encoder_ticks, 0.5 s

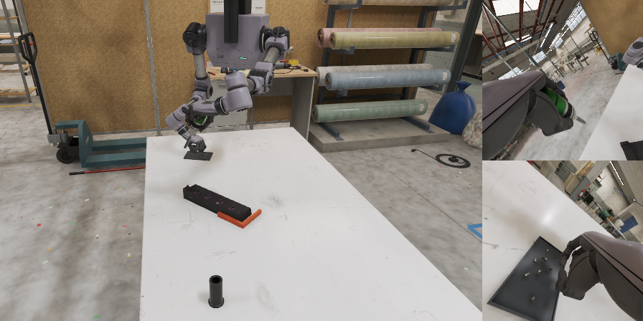R joints -26 2 113 45 -89 -100, 205 -156 30, 6 11 -99, -14 99 10, 0, tips 15 36 109, 22 57 110, 5 44 74, -11 40 66, -27 37 59. L joints 63 -2 44 66 -101 -75, 648 51 382, -6 -46 -89, 8 88 -46, 29, tips 15 -23 124, 22 -68 125, 5 -67 125, -12 -43 56, -28 -40 51. Torso joints 563. Base. Camera 1727 560 831, -85 -26 -45, -30 95 2
1754,2071,3334,2556,1031,912,0,15,36,109,22,57,110,5,44,74,-11,40,66,-27,37,59,2769,2031,2548,2799,895,1191,29,15,-23,124,22,-68,125,5,-67,125,-12,-43,56,-28,-40,51,563,0,0,2048

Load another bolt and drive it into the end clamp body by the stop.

1750,2071,3328,2556,1039,905,0,15,36,109,22,57,110,5,44,74,-11,40,66,-27,37,59,2770,2031,2547,2800,895,1191,14,19,-58,111,22,-52,120,4,-51,119,-12,-43,56,-28,-40,51,563,0,0,2048
